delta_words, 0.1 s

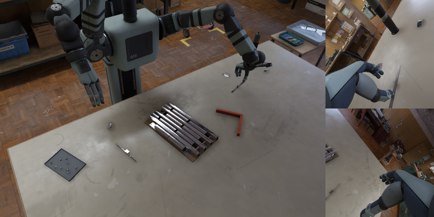R -218 563 625, 0 100 0, 55 0 -84, 81, tips 13 -10 103, 18 89 104, 3 89 105, -11 90 102. L 435 871 1100, 0 100 -6, 30 -6 -95, 41, tips 13 -12 104, 20 -66 105, 5 -66 105, -9 -34 56. Base. Camera 939, 1 71 70, 100 -1 0

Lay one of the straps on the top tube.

R right 0 tipaway 0 L down 6 away 1 tipaway 2 ccw 13 tipleft 1 close 16t500490500i500505500m500505500r500500500 B500500500
